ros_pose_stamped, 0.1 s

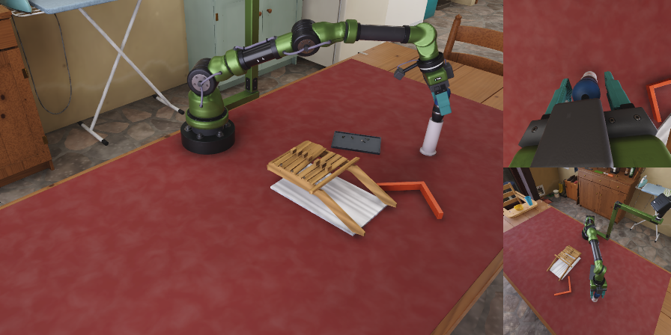R 513 453 162, 33 27 -90, 66 -75 2, 60. Camera 985 -755 771, -59 56 -58, 69 73 1
pose: {position: {x: 0.5132, y: 0.4529, z: 0.1624}, orientation: {x: -0.912, y: -0.347, z: -0.210, w: 0.069}}
gripper: {position: 0.0603}

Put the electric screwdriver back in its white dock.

pose: {position: {x: 0.5129, y: 0.4526, z: 0.1620}, orientation: {x: -0.912, y: -0.347, z: -0.208, w: 0.068}}
gripper: {position: 0.0645}
